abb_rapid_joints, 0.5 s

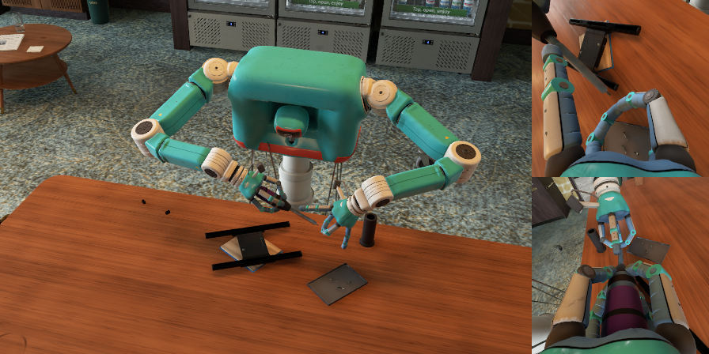R joints 61 39 -58 105 97 -40 119, 426 44 184, -1 88 -47, 53 -40 -75, 22, tips 0 -15 122, 18 0 122, 0 21 122, -18 0 122. L joints 49 64 -51 111 -78 58 -134, 424 172 111, 0 -64 -77, -100 0 0, 0, tips 0 4 110, 89 0 114, 0 -5 110, -85 0 117. Torso joints 399. Base. Camera 1628 324 1156, -78 -21 -58, -27 96 1
T_ROB_R: MoveAbsJ [60.9,39.3,-57.8,105.3,96.6,-40.0,118.8], vmax, fine, tool0;
T_ROB_R: g_MoveTo 22.5;
T_ROB_R: Set_thumb [0.0,-15.4,122.1];
T_ROB_R: Set_index [18.1,0.0,121.8];
T_ROB_R: Set_middle [0.0,20.5,122.0];
T_ROB_R: Set_ring [-18.1,0.0,121.9];
T_ROB_L: MoveAbsJ [49.0,63.8,-51.4,110.9,-78.3,58.4,-134.3], vmax, fine, tool0;
T_ROB_L: g_MoveTo 0.0;
T_ROB_L: Set_thumb [0.0,3.6,110.2];
T_ROB_L: Set_index [89.4,0.0,114.4];
T_ROB_L: Set_middle [0.0,-4.6,109.9];
T_ROB_L: Set_ring [-85.4,0.0,116.9];
Set_torso [398.5];
Set_base [0.0,0.0,0.0];

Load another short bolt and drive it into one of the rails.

T_ROB_R: MoveAbsJ [70.3,42.0,-59.5,102.6,97.9,-51.5,124.9], vmax, fine, tool0;
T_ROB_R: g_MoveTo 7.3;
T_ROB_R: Set_thumb [1.0,2.7,112.0];
T_ROB_R: Set_index [-19.9,8.0,86.8];
T_ROB_R: Set_middle [1.0,-20.4,82.5];
T_ROB_R: Set_ring [15.9,9.0,95.9];
T_ROB_L: MoveAbsJ [50.9,64.1,-52.7,109.9,-78.5,59.7,-121.8], vmax, fine, tool0;
T_ROB_L: Set_thumb [0.0,-12.4,94.2];
T_ROB_L: Set_index [81.9,0.0,119.2];
T_ROB_L: Set_middle [0.0,19.3,84.4];
T_ROB_L: Set_ring [-78.2,0.0,121.1];
Set_base [0.1,0.0,0.0];
